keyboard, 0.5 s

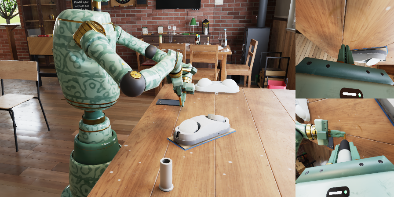R 147 369 1212, 19 82 54, 9 53 -84, 30. L 175 476 1294, -21 74 -64, 95 0 -32, 1. Base. Camera 542, -1 32 95, 100 2 0

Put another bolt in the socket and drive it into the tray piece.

R> d1 x30 L> f1 z15
